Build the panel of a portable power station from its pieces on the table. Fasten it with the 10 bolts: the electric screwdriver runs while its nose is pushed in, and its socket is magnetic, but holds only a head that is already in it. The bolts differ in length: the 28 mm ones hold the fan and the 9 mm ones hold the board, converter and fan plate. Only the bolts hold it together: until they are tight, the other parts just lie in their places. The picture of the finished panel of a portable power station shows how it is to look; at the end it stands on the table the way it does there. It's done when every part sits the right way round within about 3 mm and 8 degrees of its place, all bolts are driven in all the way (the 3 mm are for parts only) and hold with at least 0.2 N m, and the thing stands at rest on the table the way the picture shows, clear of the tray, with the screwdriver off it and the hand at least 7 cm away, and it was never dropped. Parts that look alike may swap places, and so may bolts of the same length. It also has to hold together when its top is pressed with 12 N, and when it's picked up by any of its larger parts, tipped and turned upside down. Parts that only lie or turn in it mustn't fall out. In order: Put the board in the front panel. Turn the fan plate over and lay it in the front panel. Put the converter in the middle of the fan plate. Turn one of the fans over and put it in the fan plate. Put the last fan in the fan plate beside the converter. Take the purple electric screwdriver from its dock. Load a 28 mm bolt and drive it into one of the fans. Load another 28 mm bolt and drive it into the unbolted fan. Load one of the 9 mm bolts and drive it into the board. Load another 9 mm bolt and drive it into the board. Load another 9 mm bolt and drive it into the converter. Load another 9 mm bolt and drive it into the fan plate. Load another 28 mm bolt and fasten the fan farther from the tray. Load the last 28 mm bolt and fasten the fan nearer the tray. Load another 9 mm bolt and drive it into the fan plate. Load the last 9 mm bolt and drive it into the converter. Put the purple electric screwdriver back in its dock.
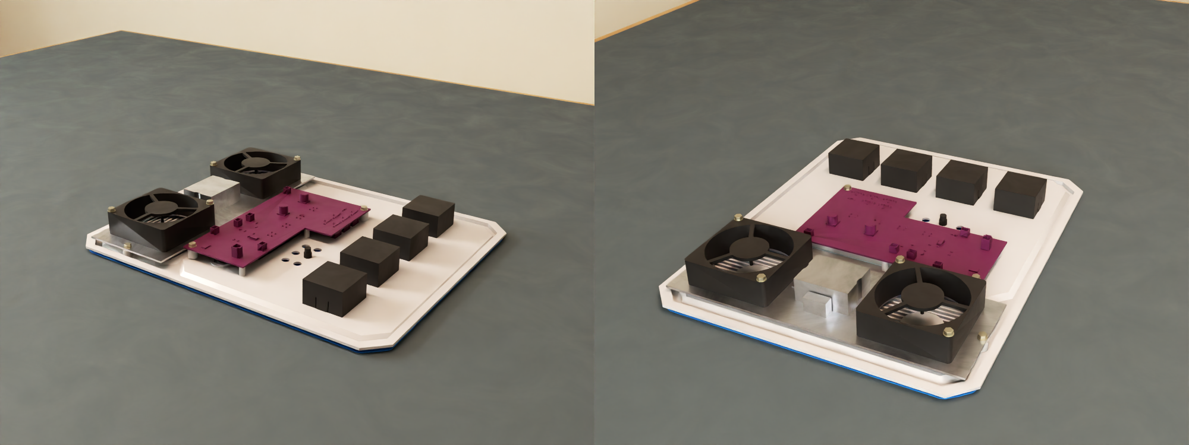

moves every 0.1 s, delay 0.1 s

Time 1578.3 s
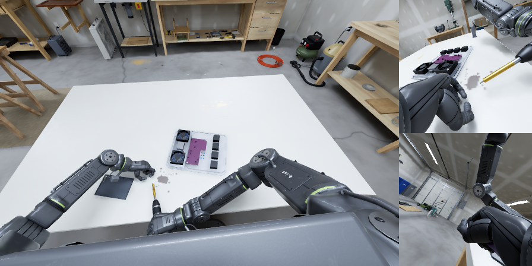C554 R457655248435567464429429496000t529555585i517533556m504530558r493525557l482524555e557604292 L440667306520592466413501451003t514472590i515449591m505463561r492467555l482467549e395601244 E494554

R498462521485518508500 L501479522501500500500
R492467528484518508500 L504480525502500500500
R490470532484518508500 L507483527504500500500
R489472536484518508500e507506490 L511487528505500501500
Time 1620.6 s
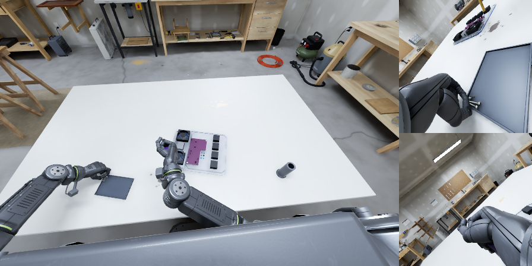C554 R465615316417509555555499583000t529555586i517533556m504530558r493525557l483524554e554630242 L391675305500600500435500424000t514465590i516458591m506463553r491464547l482464543e391597226 E494554

L504499497
Rt499501500m500508486 L504497496
L505499496
L505500495
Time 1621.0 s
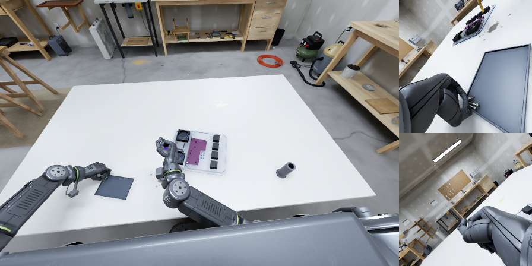C554 R461610319418509556556499583000t529555584i517533556m504530558r493525557l482525555e549624244 L387670309500600500434500425000t514465590i516458591m506463553r491464547l482464543e385591229 E494554

Rl499510485 L507501495
L508500494
L508500493
L508500492
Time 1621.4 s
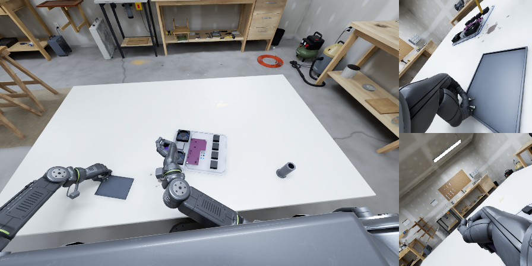C554 R461610319418509556556499583000t529555585i517533556m505530558r493525557l482525555e549624244 L389670307500600500434500425000t514465590i516458591m506463553r491464547l482464543e385591228 E494554

L508500492
Rt500501500 L508500493
Rl498510484 L507499494e497496497
hold
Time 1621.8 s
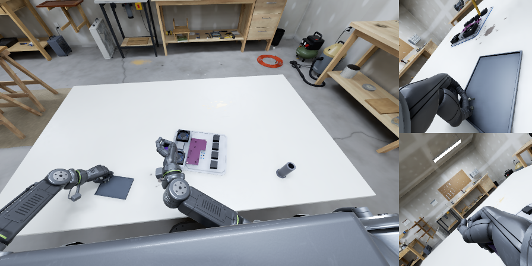C554 R465615316417509555555499583000t529555585i517533556m505530558r493525557l482525555e554630242 L395676302500600500435500424000t514465590i516458591m506463553r491464547l482464543e390595222 E494554

L502494499t503484489i503514488m500500501r500501501l500501501
L499488501t501495496i501503496m500501504r500501503l501502504
L497483503t500505500i499493500m500501507r500501505l501502506
Rl499510484 L496481503t500507501i498491501m500500505r500501504l500501503
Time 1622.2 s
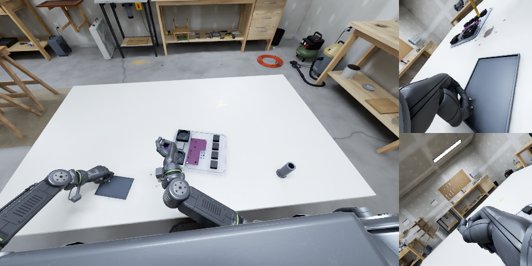C554 R461610319418509556556499583000t530555586i517533556m505530558r493525557l482524555e549624244 L392669305500600500434500425000t514465590i516458591m506463554r491465548l482465544e383588226 E494554

Rt499502499 L497485503i499493501m500500505
Lm499500504r500500502l500500501
Lm500500502r500500502
Lm500500501
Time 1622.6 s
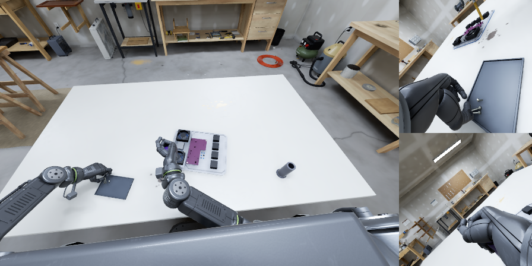C554 R461610319418509556556499583000t530555586i517533556m505530558r493525557l482524555e549624244 L391665306500600500434500425001t514471591i515450592m506464561r492465552l482467548e382585226 E494554

Ll500500501
Lr500500501l500500501
hold
Lr500501501
Lr500501501
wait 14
Rl499510483
hold
hold
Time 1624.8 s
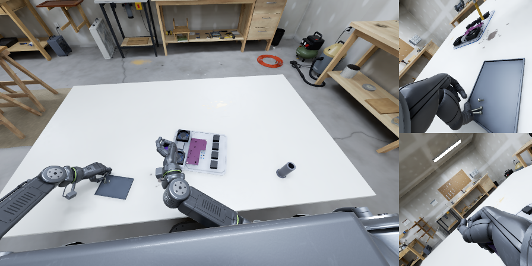C554 R461610319418509556556499583000t529555586i517533556m505530558r493525557l483524554e549624244 L391665306500600500434500425002t514472591i515449592m506464562r492466555l482467550e382585226 E494554

hold
Rl499511484
hold
hold
Rt498501499
hold
hold
Rt499501499
hold
hold
hold
Rl499511485
hold
hold
Rt500501500
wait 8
Rt500502499
hold
hold
hold
hold
hold
Rr498510487
Rt499502498
Rl499511485
Rm499508486
hold
Rr499510487
Rt499501500
hold
hold
hold
hold
hold
Rt499501499m500508486
hold
hold
hold
Rr499510487
Rt499501500
Rl498511486
hold
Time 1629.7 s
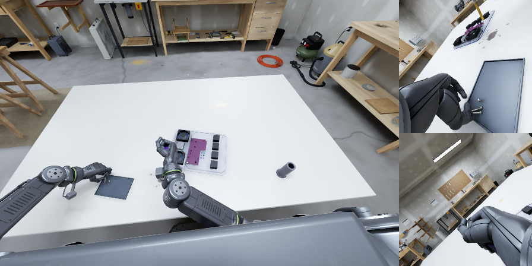C554 R461610319418509556556499583000t529555585i517533556m505530558r493525557l483524554e549624244 L391665306500600500434500425002t514472591i515449592m506464562r492466555l482467550e382585226 E494554

hold
hold
Rl499510485
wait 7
Rl499510484
Rt500501499
hold
hold
hold
hold
L501500498500501500500
L503502495499505499500
L506506492498509498500
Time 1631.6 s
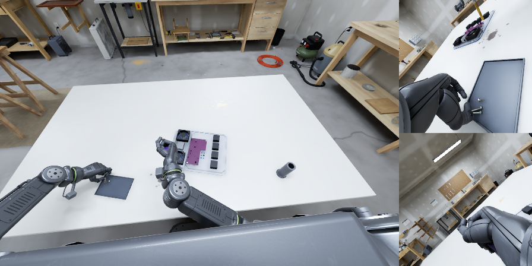C554 R461610319418509556556499583000t530555585i517533556m505530558r493525557l483524555e549624244 L391665306500600500434500425002t514472591i515449592m506464562r492466555l482467550e382585226 E494554

Rt499502499l498510484 L508508490497513497500
L508509490496515497500
L508509490496514497500
L506508492497511498500
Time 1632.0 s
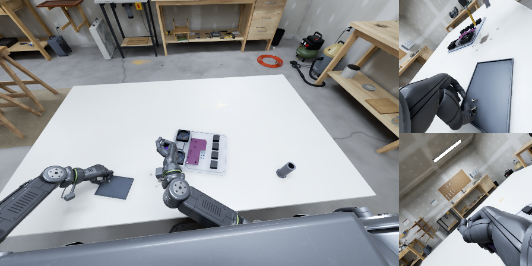C554 R461610319418509556556499583000t529555585i517533556m505530558r493525557l482524555e549624244 L392667304503600498426500433002t514472591i515449592m506464562r492466555l482467550e383588227 E494554

L505507494498507498500
Rt499501499 L503506497499504499500
Rl499510484 L502506498
L501505498
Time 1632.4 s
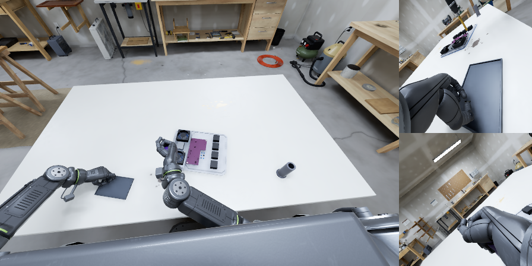C554 R461610319418509556556499583000t529555585i517533556m505530558r493525557l482524554e549624244 L394670302505600495419500441002t514472591i515449592m506464562r492466555l482467550e384590229 E494554

hold
L501501499
hold
hold
hold
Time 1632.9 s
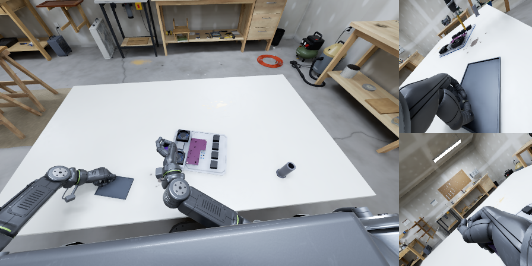C554 R465615316417509555555499583000t529555585i517533556m505530558r493525557l482524554e554630242 L398676298505600494420500440002t515472590i515450591m506464562r492466555l482467550e390596226 E494554

Rt499501500 Lt501501500
hold
hold
L501500499
Li499499501
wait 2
Lt500497499i500502499m500500499r500500499
Lt500496499i501503499m500500497r500500497l500500498
hold
Li500503499m500500497l501500498
Lm500500497r500500498l501499498
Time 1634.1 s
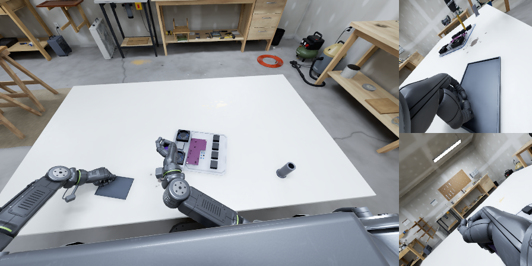C554 R465615316417509555555499583000t529555586i517533556m505530558r493525557l482524554e554630242 L398676298505600494420500440000t515469589i516452590m506464559r492466553l482467548e390596226 E494554

Rt500502499 Lt500499500i500502500r500500498
Lt500498500m500500498r500500498l500500498
L501500499i500501500m500499498r500499498l500500498
L501497499i500502500
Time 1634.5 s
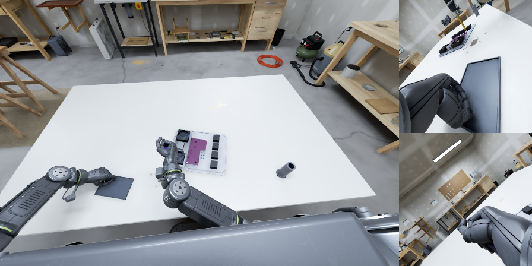C554 R461610319418509556556499583000t530555586i517533556m505530558r493525557l482524554e549624244 L394671301505600494419500441000t515467589i516454590m506464556r492466551l482466546e385591230 E494554

L501498499t500498500
Rl499511483 L501501499r500499499
Lt500498499i500502499
Rt499501499 L501503499t500498499
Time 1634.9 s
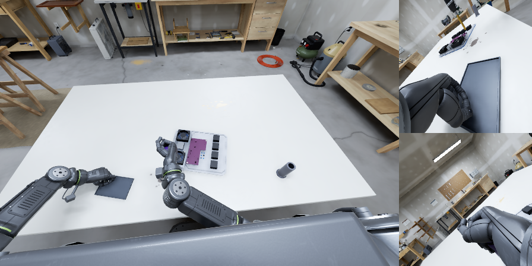C554 R461610319418509556556499583000t530555586i517533556m505530558r493525557l483524554e549624244 L394671301505600494419500441000t515466589i516455591m506463555r492465549l482466545e385591230 E494554

L501502499
L501501499
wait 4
Ri501505493
hold
hold
Le512516495
Rl499511484
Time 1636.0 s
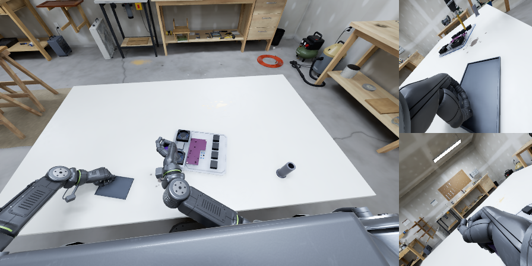C554 R465615316417509555555499583000t529555585i517533556m505530558r493525557l483524554e554630242 L398676298505600494420500440000t515466589i516455590m506463555r492465549l482466545e390597226 E494554

hold
hold
hold
hold
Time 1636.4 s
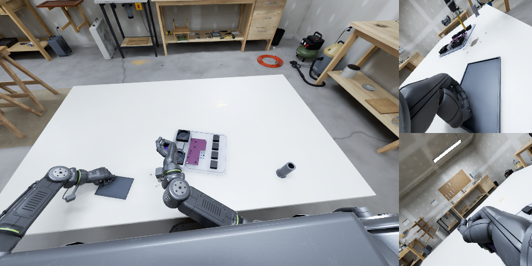C554 R465615316417509555555499583000t529555585i517533556m505530558r493525557l483524554e554630242 L398676298505600494420500440000t515466589i516455590m506463555r492465549l482466545e393600225 E494554

Ri500505493
Rt499501500l498510484
hold
hold
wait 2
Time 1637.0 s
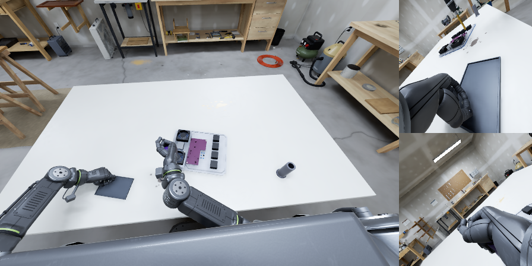C554 R465615316417509555555499583000t529555586i517533556m505530558r493525557l483524554e554630242 L398676298505600494420500440000t515466589i516455590m506463555r492465549l482466545e393600225 E494554

hold
hold
hold
hold
Rl499511484
hold
Rt499502499
hold
hold
hold
Ri499505492
hold
hold
Rl499511485
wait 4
L500500499
L500499499
L500497499
L501495499
L501492499
Rt499501498 L501490499
L502486499500501500500
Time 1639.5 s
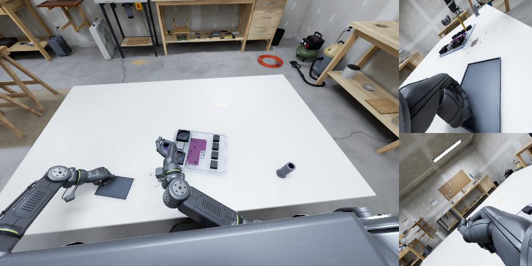C554 R461610319418509556556499583000t529555586i517533556m504530558r493525557l483524554e549624244 L394670301504600494419500441000t515466589i516455591m506463555r492465549l482466545e388595228 E494554

L503482499500502500500
L508480497500505500500
L515480494501509500500
Rt500501500 L523485490501515500500
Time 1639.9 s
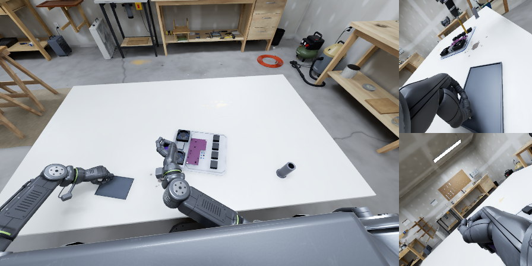C554 R465615316417509555555499583000t529555584i517533556m504530558r493525557l483524554e554630242 L399671297504600494419500442000t515466589i516455591m506463555r492465549l482466545e391597223 E494554

L530491488500519500500
L535496486500522500500
Rt499501500 L539498485500524500500
L541499484500526500500i500503499
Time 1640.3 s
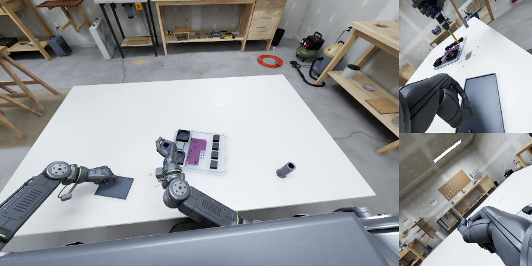C554 R461610319418509556556499583000t529555585i517533556m504530558r493525557l483524554e549624244 L402662298503600494409500458000t515466589i516455591m506463555r492465549l482466545e385590226 E494554

L542499482500527499500
L542500482500527499500
L542500482500527499500e500500511
L541501482500527500500e497496516
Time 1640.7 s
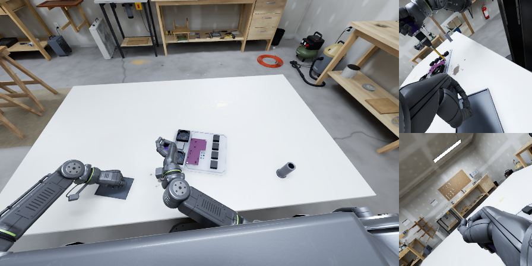C554 R465615316417509555555499583000t529555585i517533556m504530558r493525557l483524554e554630242 L419668290501600494401500483000t515466590i516455591m506463555r492465549l482466545e391597223 E494554

L540501483500526500500e497496519
L537507484499524500500e501501518
L532514486499520500500e505506518
L523518489499515500500
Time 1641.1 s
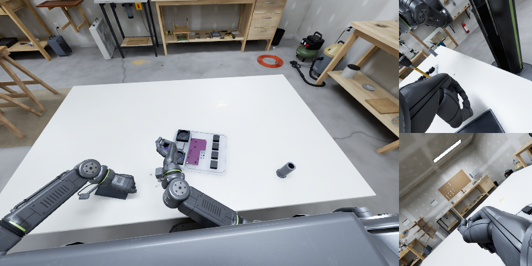C554 R465615316417509555555499583000t529555585i517533556m504530558r493525557l483524554e554630242 L431668285499600494401500511000t515466590i516455591m506463555r492465549l482466545e390596228 E494554

Rt500501500 L515518493500509499500
L508515496
L504511498
L502508498
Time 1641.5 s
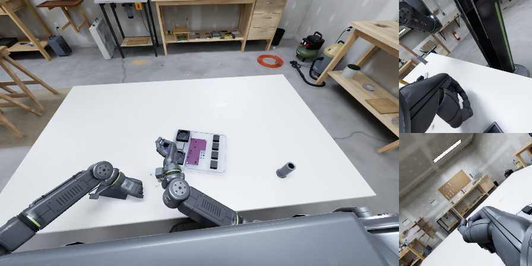C554 R465615316417509555555499583000t529555586i517533556m504530558r493525557l483524554e554630242 L437674282499600493403501524000t515466590i516455591m506463555r492465549l482466545e392599231 E494554

L501506499
L501504499
hold
Rt499502499
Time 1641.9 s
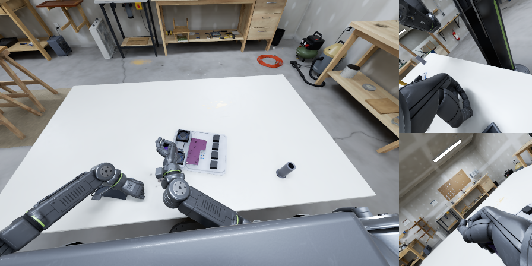C554 R465615316417509555555499583000t530555586i517533556m504530558r493525557l483524554e554630242 L437676282499600493403501524000t515466590i516455591m506463555r492465549l482466545e393600231 E494554

hold
Rl499511486
hold
hold
Rt499501498
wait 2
Rl498510485 Li501503498
Lt500498500i500502499
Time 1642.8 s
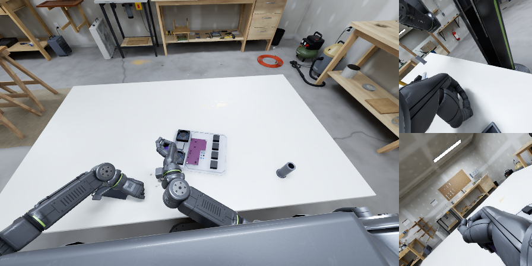C554 R465615316417509555555499583000t529555585i517533556m504530558r493525557l483525555e554630242 L437677282499600493403501524000t515466590i516455591m506463555r492465549l482466545e394600231 E494554

Lt500499500i500501500
Rt499501500 Lt500501500i500499500
Lt500502500
Li500498500
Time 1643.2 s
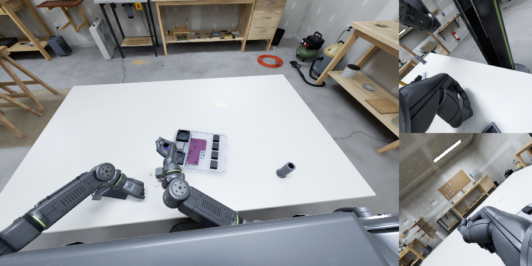C554 R465615316417509555555499583000t529555585i517533556m504530558r493525557l482524555e554630242 L437677282499600493403501524000t515467590i516455591m506463555r492465549l482466545e394600231 E494554

Rt500501500 Li500498500m500500502r500500502l500500501
Rl499510484 Lt500502500i499497500m500501504r500501504
Rm501508486 Lt500504500i499496500m500500505
Li499496501m500500505r500501504l501502503
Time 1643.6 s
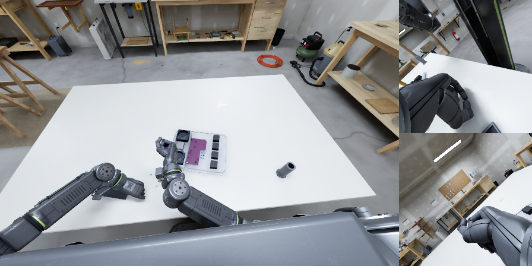C554 R465615316417509555555499583000t529555585i517533556m504530558r493525557l482524555e554630242 L437677282499600493403501524000t515469590i516452591m506463558r492465552l482466545e394600231 E494554

Lm500501503
Lm500500502
Lr500500501l500500501
Ll500500501
hold
Rt499502500m500508486 Ll500500501
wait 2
Rt499502499 Ll500499501
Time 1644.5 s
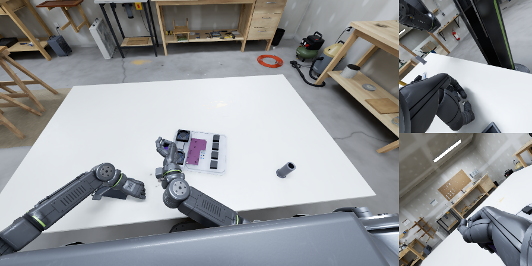C554 R465615316417509555555499583000t529555586i517533556m505530558r493525557l482524555e554630242 L437677282499600493403501524003t515472590i515449592m506463562r492466555l482467550e394600231 E494554

hold
Rt499502498
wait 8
Rt499501499 L501499499
L501493499500498501500
Rm499508486 L500485499500494501500
L500483498501488501500
Rl499510483 L499486498501483500500
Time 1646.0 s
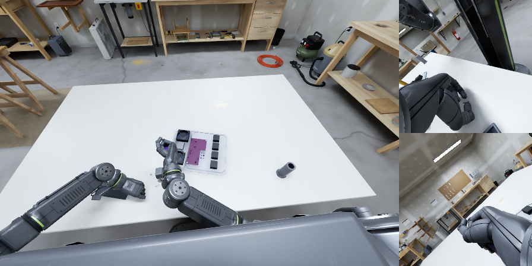C554 R465615316417509555555499583000t529555585i517533556m505530558r493525557l482524555e554630242 L437675282499600493403500522003t515472590i515449592m506463562r492466555l482467550e393600231 E494554

L500491497501479500500
L499493497501477500500
L500494497501475501500
L500495497501475501500
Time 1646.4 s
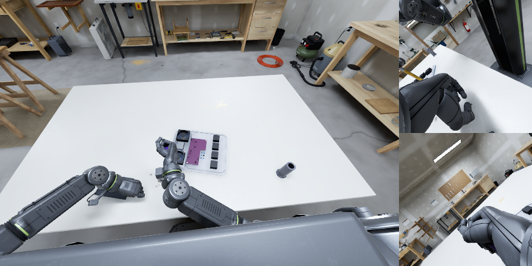C554 R465615316417509555555499583000t529555585i517533556m505530558r493525557l482524554e554630242 L437672282500600494400500503003t515472590i515449592m506463562r492466555l482467550e390595226 E494554

L500495497501475501500
L500495497501475500500
L499495497501475500500
Rl500511484 L499495497501475501500
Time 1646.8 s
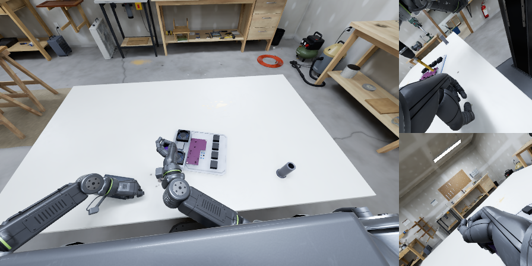C554 R465615316417509555555499583000t529555585i517533556m505530558r493525557l482524554e554630242 L436670281500600495403499476003t515472590i515449592m506463562r492466555l482467550e387591221 E494554

L499495497501475501500
L500494497501475501500
Rr499510486 L500494497501475500500
L500494497501475500500
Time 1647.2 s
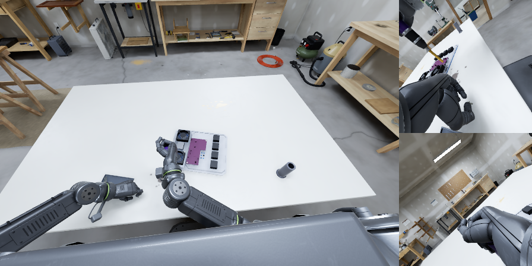C554 R465615316417509555555499583000t529555585i517533556m505530558r493525557l483524554e554630242 L436669280500600495413498451003t515472590i515449592m506463562r492466555l482467550e385586217 E494554

Rt500501499l499511485 L501494497501475500500
L501494497502475501500
Ri500505492 L501494497502475501500
L501494497501475501500
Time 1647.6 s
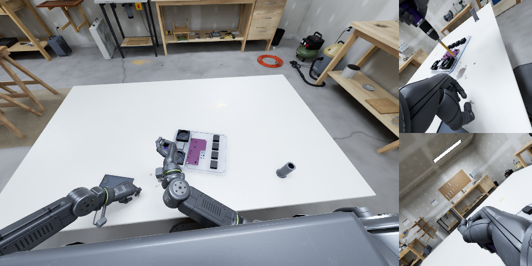C554 R465615316417509555555499583000t529555585i517533556m505530558r493525556l483524554e554630242 L435667280501600496429498430003t515472590i515449592m506463562r492466555l482467550e385584213 E494554

L500494497501475501500
L499495498501474501500
Rt499501500 L498495497501474501500
L498495497501474501500
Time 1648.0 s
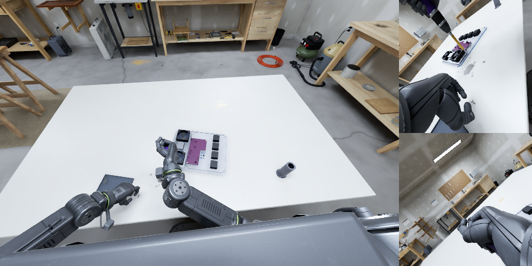C554 R465615316417509555555499583000t529555585i517533556m505530558r493525556l483524554e554630242 L435666279502600498449499414003t515472590i515449592m506463562r492466555l482467550e390589203 E494554

L499495497501474501500
L499496497501474501500
Rr499510487 L500496497501475501500
Rm500508486 L499497497501475500500
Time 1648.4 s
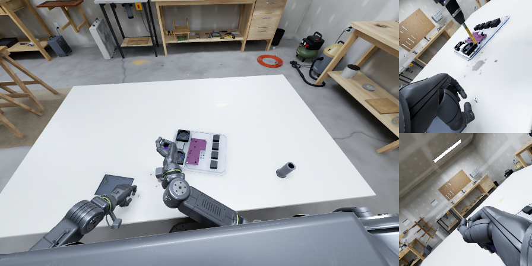C554 R465615317417509555555499583000t529555586i517533556m505530558r493525556l483524554e554630242 L435664279502600499475499403003t515472590i515449592m506463562r492466555l482467550e402597191 E494554

L499498498501475499500
Rl498511485 L499500498502475498500
L500501498502475496500
L501502499503475496500
